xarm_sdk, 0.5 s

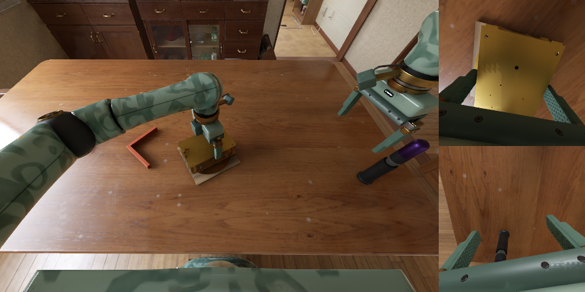R 437 -343 223, 0 0 -100, 97 26 0, 110. L 500 33 78, 1 -1 -100, -87 -49 -1, 107. Base. Head 0 55. Camera 166 0 535, 57 0 -82, 0 -100 0
right.set_servo_cartesian([436.5, -342.8, 223.5, -179.9, -0.2, 104.9])
right.set_gripper_position(850)
left.set_servo_cartesian([500.3, 32.7, 77.7, -179.6, -0.7, -60.4])
left.set_gripper_position(827)
base.move(0.0, 0.0, 0.0)
head.move(-0.1, 55.0)

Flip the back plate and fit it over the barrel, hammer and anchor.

right.set_servo_cartesian([436.5, -342.7, 223.5, -179.9, -0.2, 104.9])
left.set_servo_cartesian([502.1, 28.1, 78.2, -179.6, -1.3, -60.5])
left.set_gripper_position(748)
